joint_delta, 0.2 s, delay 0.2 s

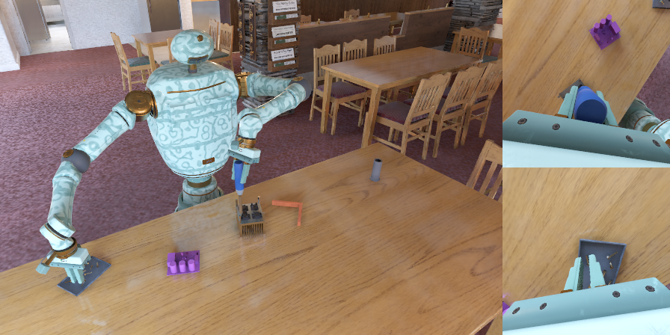R joints 46 63 -43 55 101 -92 50, 446 -609 46, 0 0 -100, -61 -79 0, 13. L joints 108 20 -100 100 115 -73 30, 478 -18 253, 12 -31 -94, -94 -35 0, 32. Torso joints 321. Base. Camera 1409 -492 930, -74 42 -52, 50 86 -2

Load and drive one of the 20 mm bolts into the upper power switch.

L491501496503486507502468
